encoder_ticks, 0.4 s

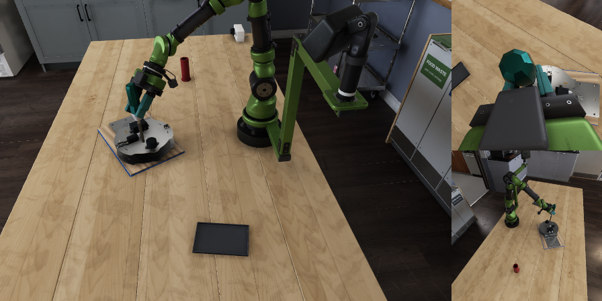R joints 4 3 3 123 50 41 -102, 421 103 210, 50 49 -71, 71 -71 1, 38. Camera 250 957 765, -9 -75 -65, -99 13 0
2098,2084,2088,3445,2614,2513,888,38

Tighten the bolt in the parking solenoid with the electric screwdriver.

2102,2099,2089,3464,2662,2496,838,28
